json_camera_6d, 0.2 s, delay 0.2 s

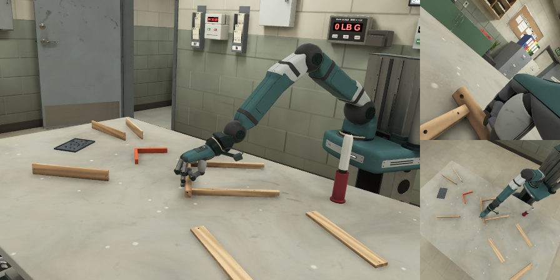R -83 136 1167, -38 92 12, -82 -27 -50, 0, tips 21 44 80, 17 49 125, 6 43 75. Base. Camera 501, 6 -95 -29
{"arm": {"position": [-0.083, 0.136, 1.167], "rotation": [0.422, 0.291, -0.859, -0.824, -0.273, -0.497], "gripper": 0.000, "thumb": [0.021, 0.044, 0.080], "index": [0.017, 0.049, 0.125], "middle": [0.006, 0.043, 0.075]}, "base": [0.000, 0.000, 0.000]}

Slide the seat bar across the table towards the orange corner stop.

{"arm": {"position": [-0.022, 0.143, 1.156], "rotation": [0.469, 0.284, -0.836, -0.804, -0.254, -0.537], "gripper": 0.000, "thumb": [0.021, 0.044, 0.081], "index": [0.017, 0.048, 0.124], "middle": [0.006, 0.043, 0.074]}, "base": [0.000, 0.000, 0.000]}
